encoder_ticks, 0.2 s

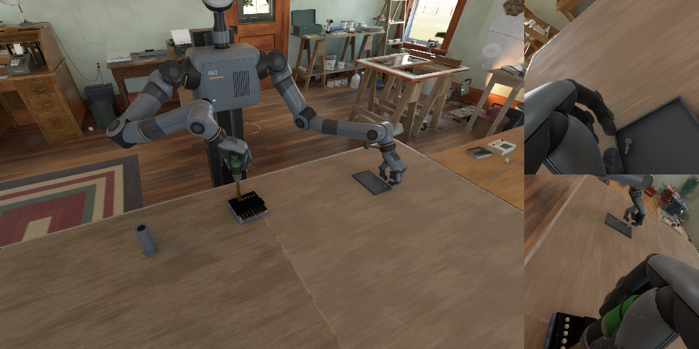R joints 27 54 -28 132 79 -75 -13, 445 -83 194, -4 2 -100, 24 97 1, 25, tips 17 17 124, 24 58 125, 6 61 124, -14 43 56. L joints 19 22 25 75 22 -66 -16, 590 533 24, 0 0 -100, -99 -14 0, 5, tips 17 -31 107, 25 -62 109, 6 -44 75, -13 -41 66. Torso joints 646. Base. Camera 1181 -288 722, -74 30 -60, 38 92 -2
2354,2664,1730,3545,2943,1195,1898,25,17,17,124,24,58,125,6,61,124,-14,43,56,2261,2304,2330,2901,2302,1302,1862,5,17,-31,107,25,-62,109,6,-44,75,-13,-41,66,646,0,0,2048

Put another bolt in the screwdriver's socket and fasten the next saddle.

2353,2663,1727,3542,2940,1197,1895,10,18,46,116,24,47,121,6,44,115,-13,43,56,2262,2304,2330,2900,2302,1303,1862,4,17,-32,108,25,-61,108,6,-44,75,-13,-41,67,646,0,0,2048
